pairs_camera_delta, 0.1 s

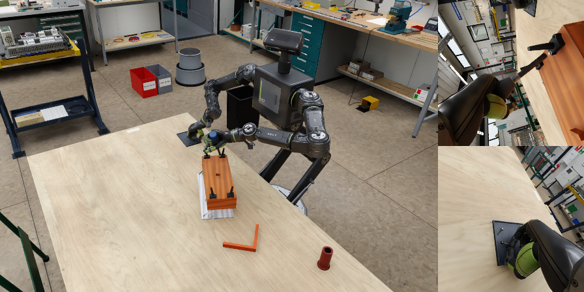R -141 -28 2004, -5 83 56, -99 -10 6, 0, tips 18 39 105, 19 52 108, 6 45 64, -10 42 57, -22 41 52. L -59 20 1557, -75 66 -11, 56 52 -64, 0, tips 16 -43 124, 17 -53 123, 6 -42 79, -10 -38 75, -23 -36 73. Base. Camera 1103, 2 -83 -56

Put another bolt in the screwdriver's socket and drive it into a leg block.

R: position x=+0 y=-3 z=+7 rotation rx=+0.6 ry=+0.9 rz=+0.5 thumb thumb_x=+1 thumb_y=+3 thumb_z=-1 index index_x=+0 index_y=-4 index_z=-2 middle middle_x=+0 middle_y=+0 middle_z=-1 ring ring_x=-1 ring_y=+0 ring_z=-1 little little_x=+0 little_y=+0 little_z=-1 | L: position x=+1 y=-1 z=+0 rotation rx=+0.1 ry=+0.1 rz=-0.2 thumb thumb_x=+2 thumb_y=-14 thumb_z=-5 index index_x=+2 index_y=+12 index_z=-5 middle middle_x=+0 middle_y=-1 middle_z=-5 ring ring_x=+0 ring_y=-2 ring_z=-9 little little_x=+2 little_y=-2 little_z=-13 | base forward=+0 left=+0 turn_left=+0.0
